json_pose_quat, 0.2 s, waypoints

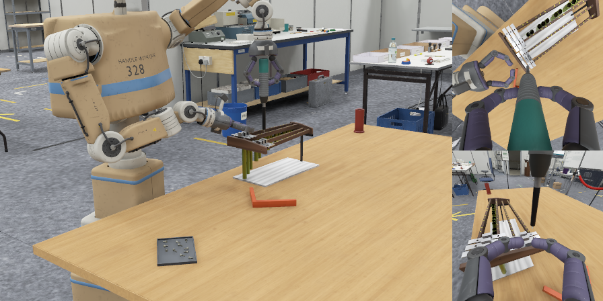R 393 140 196, 61 71 -35, 76 -65 2, 10, tips 0 -13 130, 0 13 131. L 429 167 332, 2 -2 -100, 77 64 0, 24, tips 0 21 130, 0 -19 130. Base. Camera 1088 -1554 640, -40 87 -27, 91 41 -3
{"right": {"position": [0.393, 0.140, 0.196], "rotation": [0.231, -0.743, -0.349, -0.522], "gripper": 0.010, "thumb": [0.000, -0.013, 0.130], "index": [0.000, 0.013, 0.131]}, "left": {"position": [0.429, 0.167, 0.332], "rotation": [0.013, 0.422, 0.907, -0.008], "gripper": 0.024, "thumb": [0.000, 0.021, 0.130], "index": [0.000, -0.019, 0.130]}, "base": [0.000, 0.000, 0.000]}

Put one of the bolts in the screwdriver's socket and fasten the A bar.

{"right": {"position": [0.402, 0.150, 0.181], "rotation": [0.212, -0.773, -0.329, -0.500]}, "left": {"position": [0.443, 0.185, 0.296], "rotation": [0.016, 0.300, 0.954, -0.004], "gripper": 0.009, "thumb": [0.000, 0.008, 0.123], "index": [0.000, 0.002, 0.118]}, "base": [0.000, 0.000, 0.001]}
